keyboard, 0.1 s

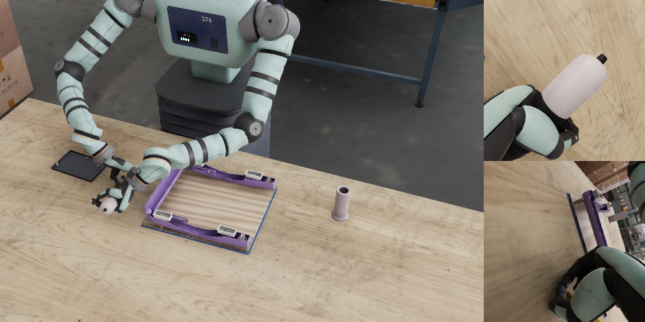R -336 1133 1214, -1 95 -31, 100 1 1, 0, tips 16 33 90, 16 42 91, 5 37 57. L -390 1068 1093, -100 7 -2, -7 -91 41, 0, tips 13 -31 102, 17 -36 103, 4 -36 101. Base. Camera 1132, 0 64 77, 100 -1 0

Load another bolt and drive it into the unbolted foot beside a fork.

L> s1
